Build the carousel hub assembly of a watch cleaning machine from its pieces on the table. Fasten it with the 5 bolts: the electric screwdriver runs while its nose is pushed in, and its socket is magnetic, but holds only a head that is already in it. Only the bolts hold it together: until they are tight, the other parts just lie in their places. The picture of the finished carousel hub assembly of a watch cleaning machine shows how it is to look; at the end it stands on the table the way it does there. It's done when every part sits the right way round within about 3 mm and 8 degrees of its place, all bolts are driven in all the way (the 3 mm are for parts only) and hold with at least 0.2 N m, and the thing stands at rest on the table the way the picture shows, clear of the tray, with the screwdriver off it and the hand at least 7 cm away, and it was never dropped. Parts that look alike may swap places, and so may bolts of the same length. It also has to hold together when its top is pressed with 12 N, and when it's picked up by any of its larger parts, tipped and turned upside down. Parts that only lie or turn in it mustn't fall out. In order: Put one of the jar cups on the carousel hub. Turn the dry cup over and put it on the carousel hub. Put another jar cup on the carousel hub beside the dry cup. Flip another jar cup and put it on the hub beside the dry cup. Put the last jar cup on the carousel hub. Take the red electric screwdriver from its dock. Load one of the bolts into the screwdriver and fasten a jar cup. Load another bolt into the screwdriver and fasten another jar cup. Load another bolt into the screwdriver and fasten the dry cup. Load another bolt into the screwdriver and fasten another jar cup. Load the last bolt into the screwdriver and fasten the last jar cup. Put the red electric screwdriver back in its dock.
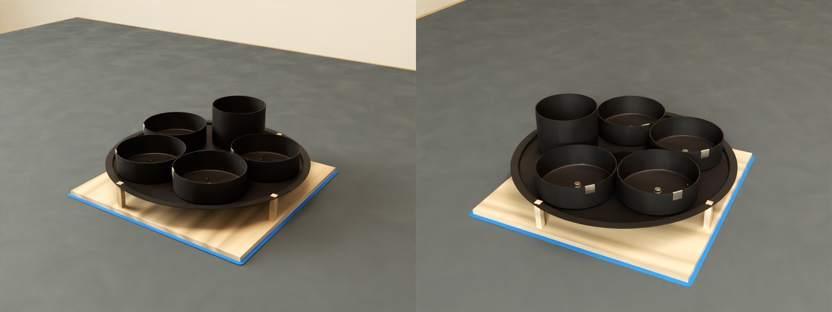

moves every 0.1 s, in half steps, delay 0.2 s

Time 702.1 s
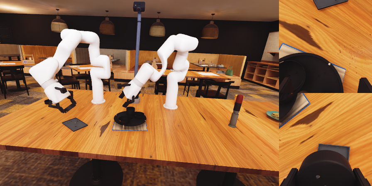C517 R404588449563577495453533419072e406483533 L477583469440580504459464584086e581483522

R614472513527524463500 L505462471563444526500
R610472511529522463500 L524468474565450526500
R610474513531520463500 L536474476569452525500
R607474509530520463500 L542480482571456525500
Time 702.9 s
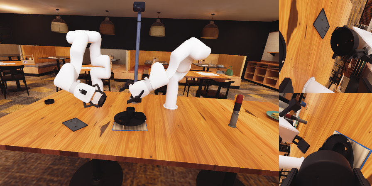C517 R452575453593536493464585461072e411482536 L482570459411545506456415472086e603491513

R601474510533508465500 L549492491581478524500
R590480511529506469500 L548494493581482524500
R573484509524504476500 L543494492577488523500
R551488503518502482500 L533494493570494521500
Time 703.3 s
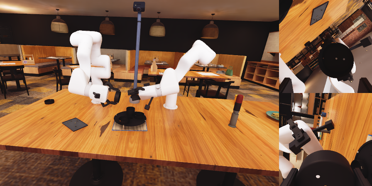C517 R475569455599513493486598486072e414483533 L493568457403524507480442421086e613496514

R530494501511500489500 L516496494558496518500
R512498501 L498496496542498514500
L482496502523502508500
L480500502510500503500
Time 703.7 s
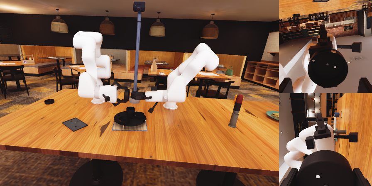C517 R487566456600500492500600500072e416485529 L500567456400504507493489401086e619501512

L484500504
L492500501
hold
hold
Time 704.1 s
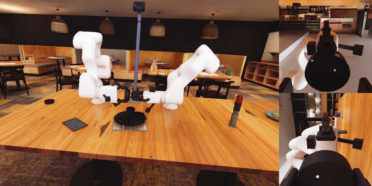C517 R487566456600500492500600500072e416485529 L496567456400500508492500400086e619504509

hold
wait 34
L498500500
L490500501
L478500500500502500500
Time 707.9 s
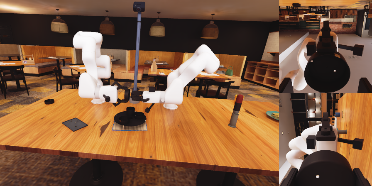C517 R487566456600500492500600500072e416485529 L496567456400500508492499400086e619504508

L466500499
L464498500
L474498503500500502500
L486498499500500502460
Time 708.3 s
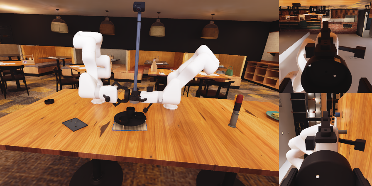C517 R487566456600500492500600500072e416485529 L493567456400500508492499400086e617505505

L494502501500500500460
L498500502500500500460
L500500502500500500460
L500500500500500500460
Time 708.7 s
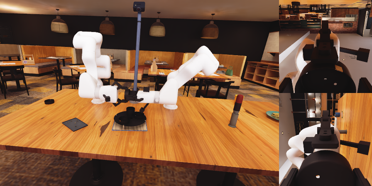C517 R487566456600500492500600500072e416485529 L488566456400499509491499400084e616506502

L498500500500500500490
L500500502500500500490
L500500502500500500490
R500500498500502500516
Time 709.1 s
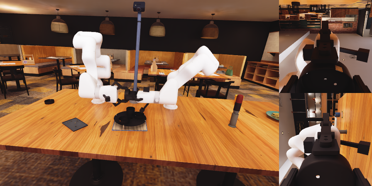C517 R487566456600500492500600500072e416485529 L488567456400499508492500400072e616506502

R500500498
hold
hold
hold
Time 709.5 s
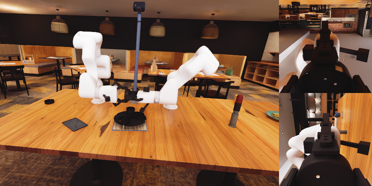C517 R487566456600500492500600500074e416485529 L488567456400499509491500400072e616506502

hold
R498500500
R490500501 L506498497
R478500500 L512498499498500498500
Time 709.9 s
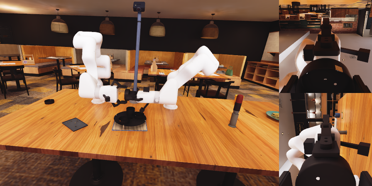C517 R487566456600500491500600500088e416485529 L488567456400499509491500400072e616506502

R460502502 L516500502491502493500
R442504506500500502500 L513498507483502486500
R422506508499498508500 L507496509470502477500
R412508509499498512500 L496498519459506470500
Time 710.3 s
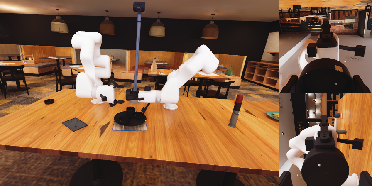C517 R481567456600500491500600500089e415484530 L490566457400503509491495401072e616504505

R401516512500500518500 L482506524452510465500
R397522518500498522500 L475512529448514459500
R395520520500498524500 L471520531445520455500
R398520522501498526500 L474526525445524455500
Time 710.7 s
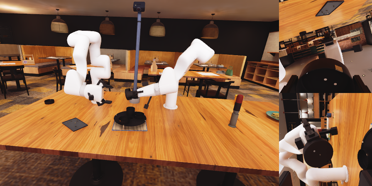C517 R461569459599511491489599500089e411483534 L488567461405529509481467407072e609493515

R396522524499498528500 L476528522447528455500
R398524526499498528500 L480532520453530456500
R396524528501498528500 L480532520457536456500
R395524532501498528500 L482534520459542454500
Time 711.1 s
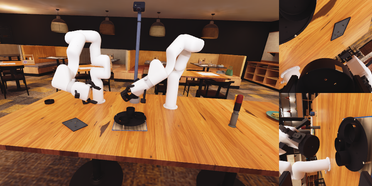C517 R439574464595529492471596499089e408481540 L483573466422562507450446432072e592483526

R401522534501496528500 L485536516463544455500
R399520534501498528500 L488538517465546455500
R399518534499498528500 L489538515471548455500
R395522538501496528500 L489538513475550454500
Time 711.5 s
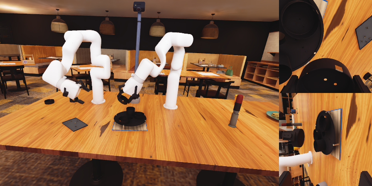C517 R417579472588548492452588499089e406480545 L480580470450587506417454470072e574480534

R396522542501496530500 L489540513481550454500
R400522546501498530500 L489542511486546457500
R400520546501498528500 L491540511493538467500e416530526
R404520548501496528500 L497534506496526476500
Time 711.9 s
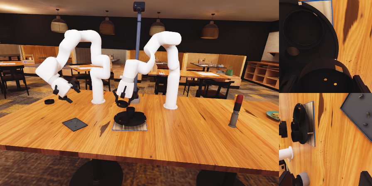C517 R397583479578562493437578498089e404480549 L478588473479598502402479505072e556482540

R402520550501496528500 L498526502497516486500
R407520551501496528500 L498518502499508494500
R405524556503498530500 L500510500
R407522555501498528500
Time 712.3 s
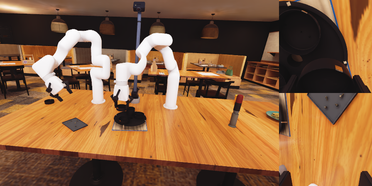C517 R374588491562578494422562497089e404480552 L476596474500600500404500528072e542488544

R411522557501496528500
R412522561503496528500
R414522563503498528500
R412522565501498528500
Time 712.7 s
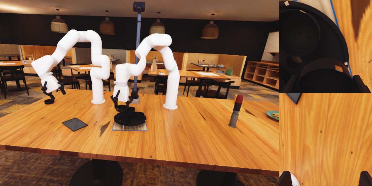C517 R354593504545589496411545496089e403480554 L476597475500600500404500529072e541488544

R414522565501498528500
R414524567503498528500
R414524569503498530500
R422524564503496528500
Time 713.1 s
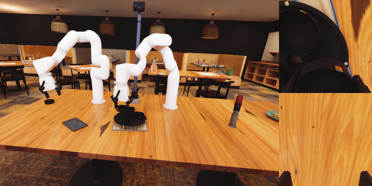C517 R335598518526596497404526495089e402480554 L476597475500600500404500528072e541488544

R428528563503498526500
R439530552500498524500
R454534543502498518500
R471536527501498512500e476510464
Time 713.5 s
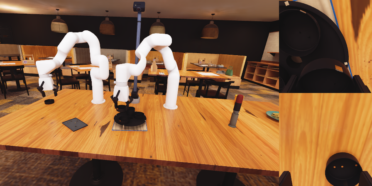C517 R319603532508600499401508493088e398480552 L476597475500600500404500528072e541488544

R485532514501500508500
R495524507
R498512500
R500506498
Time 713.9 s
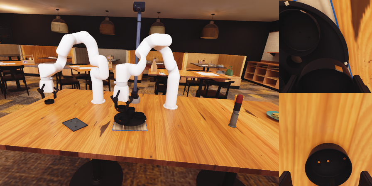C517 R313610538501600500400501493089e393482545 L476597475500600500404500528072e541488544

hold
hold
hold
hold
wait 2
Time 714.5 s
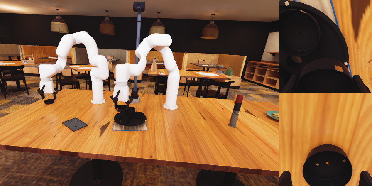C517 R313611538500600500400500493089e392483544 L476597475500600500404500528072e541488544

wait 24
L500502500
L500508500
L500520500
L500534498
L502542498
L502540498
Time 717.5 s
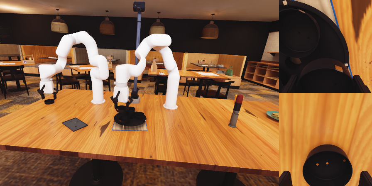C517 R313611538500600500400500493088e392483544 L476598475500600501404500528072e540489544

L502532498
L502518500
L500508500
L500504500
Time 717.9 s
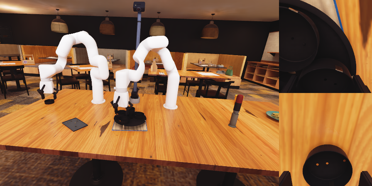C517 R313611538500600500400500493089e392483544 L477607474500600501404500529072e535492543

hold
L500502500
L500502502
hold
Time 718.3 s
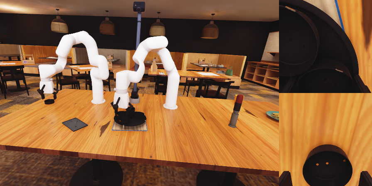C517 R313611538500600500400500493089e392483544 L477609474500600501404500528072e534492543

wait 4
L498502500
L500502500
hold
hold
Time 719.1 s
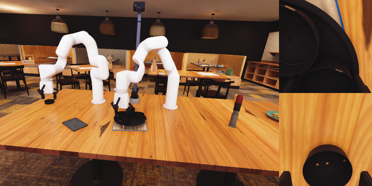C517 R313611538500600500400500493089e392483544 L477609474500600500404500528072e534492543

hold
L502504500
L502506500
hold
hold
hold
hold
hold
L502504502
L502504502500500500500
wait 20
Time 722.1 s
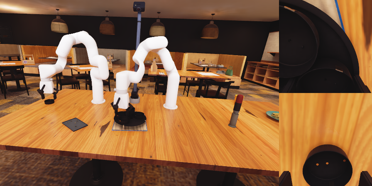C517 R313611538500600500400500493089e392483544 L477609474500600500404500529072e534493543

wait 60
R500504500
R498512502
R498520502
R496526500
R498524498500500502500
R498514500
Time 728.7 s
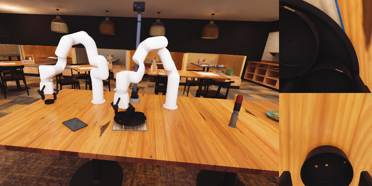C517 R312613538500600500400500493089e391484542 L477609474500600500404500529072e534493543

hold
R500502500
R500500500500498500460 L502504502500500500514
R500500500502498500460
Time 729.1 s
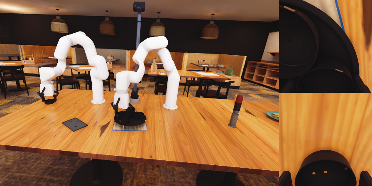C517 R312617538499600500400499493089e388485539 L477609474500600500404500529072e534493543

R500500500500500500460
hold
R500500502500500500460
R500500498500500500460
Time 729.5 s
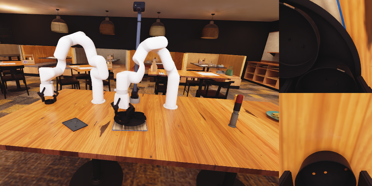C517 R312617538499600500400499492083e388485539 L477610475500600500404500529083e534493543

R500500500500500500490
R500500500500500500490
R500500500500500500490
R500494500 L500494500
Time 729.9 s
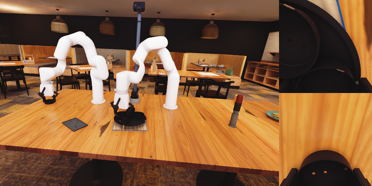C517 R312617538499600500400499492073e388485539 L477610474500600500404500529086e534493543

R500486500 L500486500
R502470498 L502470496500498500500
R508452495500498500500 L509456493
R519442486500494500500 L523446486500492500500e533480505
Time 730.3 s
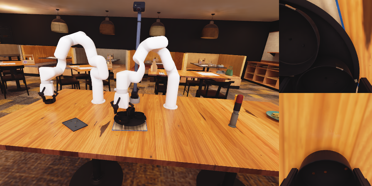C517 R312616538499600500400499492072e389485540 L477609474500600500404500529086e535492543

R534444475500488498500 L538446478500486498500
R550450459502480498500 L557448464500480498500
R565458447502474498500 L574456453500476500500
R577470442500472498500 L583464450502474500500
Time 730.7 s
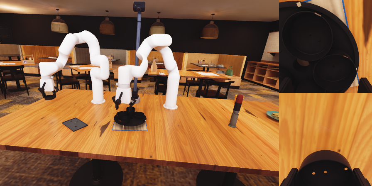C517 R315606536499600500401499489072e399480552 L480599472500600500403500524086e542488544

R582474436500468500500 L590468451502472500481
R582478436500468500500 L592470453500472498500
R586480437500468498500 L594470453500472498500
R589480441500468498500 L594468455500472500500
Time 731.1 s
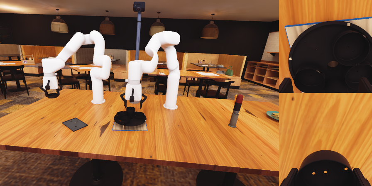C517 R332597523499600500406499467072e409480569 L499589461499600500400499503086e555483539

R591482441500468498500 L598470458500470500500e618494456
R589484445500468498500 L597472462500472498500
R593484447500466498500 L599470462500470498500e591508485
R591484449500468498500 L597470468500472500500
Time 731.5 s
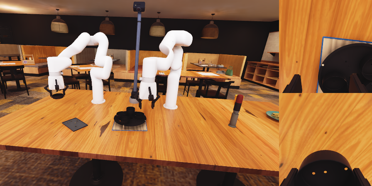C517 R351593509499600500416500445072e414482579 L520583451499600500402500482068e576480532

R594486451500470498500 L600468470500472500500
R598486450500468498500 L600468474502472498500e550508517
R597486448500468498500 L598470478502472498500
R597490448500468498500e475498492 L603472482500472500500
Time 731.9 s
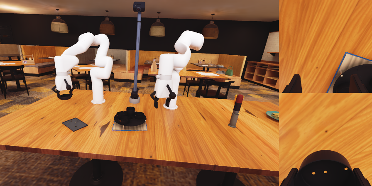C517 R371590498500600501432500426072e415484585 L542577444499600500408499461067e593482532

R598492452500468498500 L603470488500472500500
R600494454498468498500 L606472494500472498500e531508529
R602496454498468498500 L606474498502472500500
R600498458500468498500 L607476502502472500500e525508530
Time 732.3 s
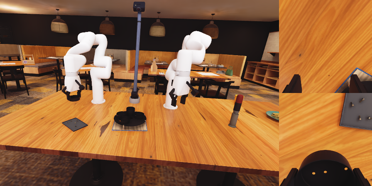C517 R393587488500600501452501412072e411483583 L564570440500600500419500442067e603484537

R600496458500468498500 L605476506500472498500
R605498460500468498500 L611476509500470498500e517508532
R601502462500470498500 L606478516502472500500
R603504464500468498500 L606478520502472500500e511506529
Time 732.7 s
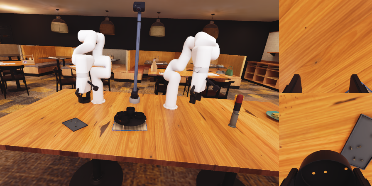C517 R415587478500600501475501403072e409481575 L588565440500600500433500425067e609486544

R607504465500468498500 L607476522500472500500
R607502467498468500500 L605478524500470500500e506504523
R608504471498468500500 L603480526502472500500
R608508473500468498500 L602484532502472500500e502504520
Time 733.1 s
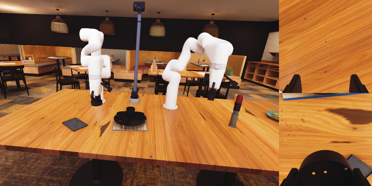C517 R438587471500600501499501400072e411479562 L612560444500600500451500413067e611487551

R606512473500468498500 L598482537500472498500
R608512473498468498500 L600482540500470498500
R608512473498468498500 L598482541502472500500e499502512
R608514475500468500500 L599486546502470500500
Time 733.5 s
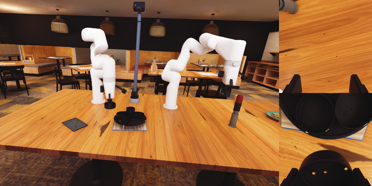C517 R461589465500600501523501403072e418480548 L634556451500600500471500404067e612488556

R606516477500468500500 L595486549500470500500
R601518482498470498500 L587492546500474500500e503504510
R591524487498472498500 L585500544500476500500
R571532491500478500500 L568512535500480500500
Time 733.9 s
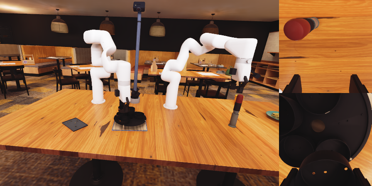C517 R485592459500600501546501411072e427484535 L654552461500600500492500400067e611489558

R546534493500486500500 L545520524500486498500
R526532495498492498500 L526526518502492498500
R510526497 L511526509
R502516500500500500500 L502518502500500500500
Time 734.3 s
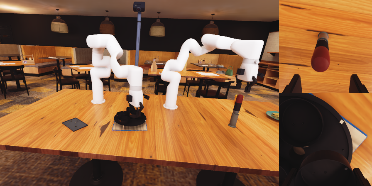C517 R500599457500600501560501420072e435490525 L669554469500600500508500400067e613490559

R498508500
hold
hold
hold
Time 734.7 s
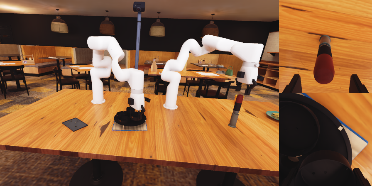C517 R502602457500600501561500421072e436492523 L671558470500600500509500400067e613490559

hold
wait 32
R500504500
R502510500498500500500
R500520500
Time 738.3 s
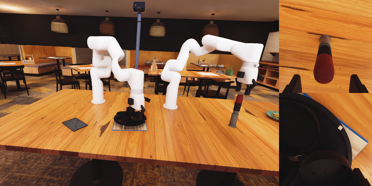C517 R502602457500600501561500421072e436491523 L671558470500600500509500400067e613490559

R500526500498500500500
R498526500
R498516502
R498508500
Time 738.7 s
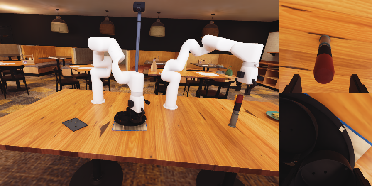C517 R502607457500600499561500421072e437493522 L671558470500600500509500400067e613490559

R498506500
hold
R500502502
R498502502
